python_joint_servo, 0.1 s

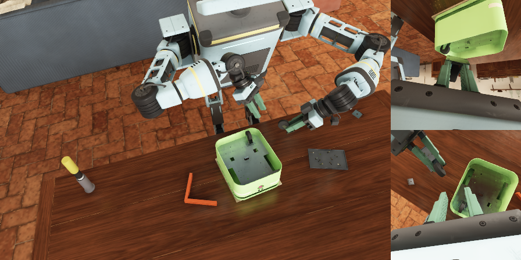R joints 114 32 -79 131 71 -82 -124, 414 -29 1057, 41 34 -85, 68 -73 3, 34. L joints 98 44 -79 100 120 -64 -76, 464 74 982, -21 -72 -66, 87 -45 22, 19. Torso joints 437. Base. Camera 1095 -323 1862, -64 5 -77, 23 97 -13
right.servo_j([1.996, 0.559, -1.375, 2.287, 1.241, -1.427, -2.157])
right.gripper.move(0.034)
left.servo_j([1.717, 0.759, -1.378, 1.751, 2.090, -1.110, -1.326])
left.gripper.move(0.019)
torso.move(0.437)
base.move(0.000, 0.000, 0.000)

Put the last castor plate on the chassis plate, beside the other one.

right.servo_j([2.014, 0.494, -1.405, 2.249, 1.210, -1.385, -2.377])
left.gripper.move(0.000)
